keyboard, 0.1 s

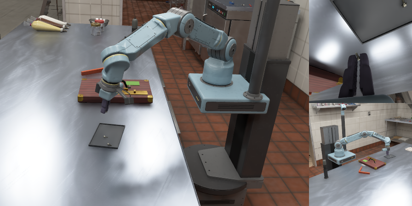R -144 521 1020, -20 98 7, -36 -1 -93, 6. Base. Camera 586, 3 43 90, 100 -7 0

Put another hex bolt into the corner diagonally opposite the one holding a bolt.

> x6
